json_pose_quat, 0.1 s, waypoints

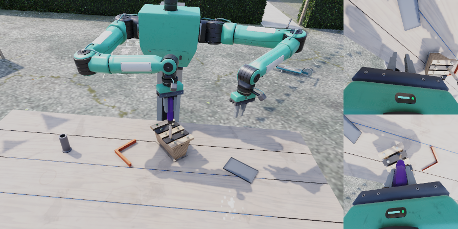R 528 48 1046, 12 5 -99, 42 -91 0, 28. L 481 372 1012, -1 0 -100, 50 -86 0, 22. Base. Camera 1412 95 1659, -81 -4 -59, -7 100 4
{"right": {"position": [0.528, 0.048, 1.046], "rotation": [0.013, -0.975, -0.214, -0.062], "gripper": 0.028}, "left": {"position": [0.481, 0.372, 1.012], "rotation": [0.001, 0.966, 0.260, -0.004], "gripper": 0.022}, "base": [0.000, 0.000, 0.000]}

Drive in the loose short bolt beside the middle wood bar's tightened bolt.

{"right": {"position": [0.530, 0.049, 1.045], "rotation": [0.014, -0.975, -0.214, -0.063], "gripper": 0.000}, "left": {"rotation": [0.000, 0.965, 0.260, -0.004]}}
